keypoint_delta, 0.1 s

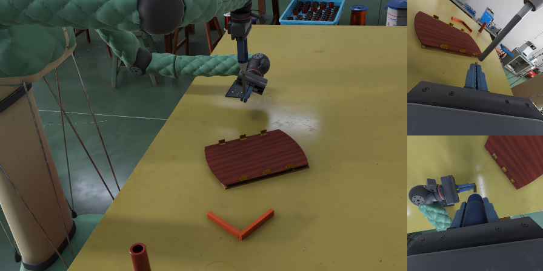R 78 631 1490, 0 100 1, -28 1 -96, 36. L 77 808 1502, -35 20 -91, -89 -37 26, 2. Camera 1655, -5 54 84, 100 9 0

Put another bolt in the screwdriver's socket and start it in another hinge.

R500499500490500466510500535 L500496500504502499496499501
